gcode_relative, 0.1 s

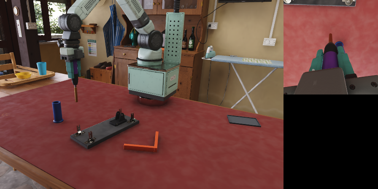R 485 -154 1008, 0 0 -100, 100 4 0, 30. Camera 1125 572 1240, -82 -47 -33, -51 86 2

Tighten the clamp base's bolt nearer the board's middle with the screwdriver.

G91 G1 X-6.9 Y20.1 Z-3.4 A-0.2 B-0.2 C-1.3 S0.4
